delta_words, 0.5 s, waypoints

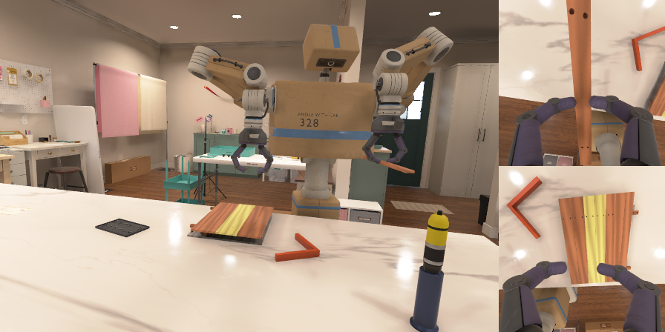R 13 177 964, 0 100 0, -95 0 32, 42, tips 0 -29 130, 0 29 131. L 411 122 898, 1 100 0, -100 1 2, 17, tips 0 18 130, 0 -15 130. Base. Camera 378, 1 16 99, 100 -4 0

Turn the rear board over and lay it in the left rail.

R right 6 up 1 near 2 tipaway 0 close 1t500500500i500500500 L right 7 down 1 near 2 tipaway 0 close 14t500487493i500520486 B492462483
